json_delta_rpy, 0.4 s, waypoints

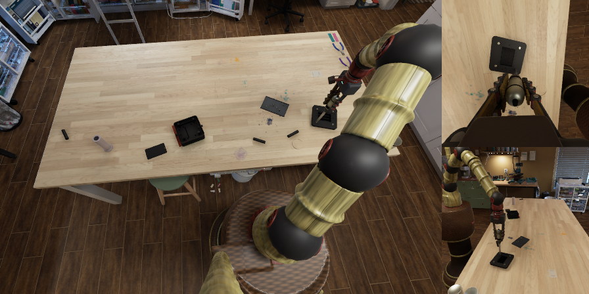R 580 -407 179, -1 0 -100, -100 5 1, 32. Base. Camera 39 180 975, 41 -4 -91, -9 -100 0

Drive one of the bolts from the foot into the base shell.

{"arm": {"position": {"x": 0.2, "y": 0.2, "z": 0.1}, "rotation": {"roll": -0.4, "pitch": -0.1, "yaw": -6.8}, "grip": 0.00}, "base": {"forward": 0.0, "left": -0.1, "turn_left": 0.0}}
